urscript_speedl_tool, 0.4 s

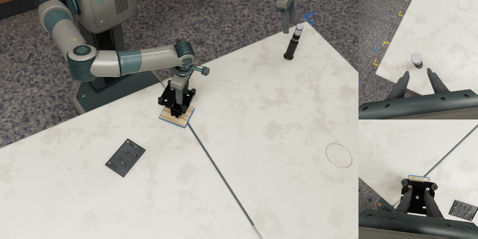R 28 1229 873, 0 100 1, -41 0 -91, 39. L 514 1193 1245, 29 94 -18, -53 0 -85, 60. Base. Camera 2128, 1 85 53, 100 -1 0

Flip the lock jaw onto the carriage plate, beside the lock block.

speedl(in_tool([0.000, 0.000, 0.000, 0.00, 0.00, 0.00]), a=5) # right
rq_move(143) # right
speedl(in_tool([0.000, 0.000, 0.000, 0.00, 0.00, 0.00]), a=5) # left
rq_move(135) # left
set_base([0.000, 0.000, 0.000])
